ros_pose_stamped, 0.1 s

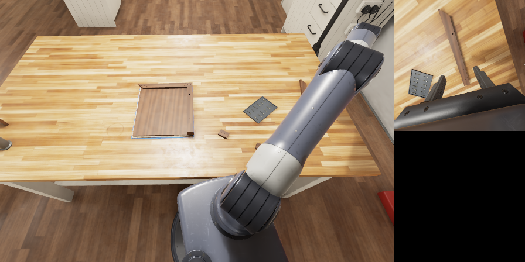R 451 -518 904, 0 0 -100, -41 -91 0, 68. Base. Camera 7 137 1481, 50 -11 -86, -22 -98 0
pose: {position: {x: 0.4513, y: -0.5178, z: 0.9044}, orientation: {x: 0.978, y: -0.210, z: 0.000, w: 0.001}}
gripper: {position: 0.0679}
base: {forward: 0.0000, left: 0.0000, turn_left: 0.000}

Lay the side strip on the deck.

pose: {position: {x: 0.4522, y: -0.5176, z: 0.9025}, orientation: {x: 0.978, y: -0.210, z: 0.000, w: 0.001}}
gripper: {position: 0.0589}
base: {forward: 0.0000, left: -0.0001, turn_left: 0.000}
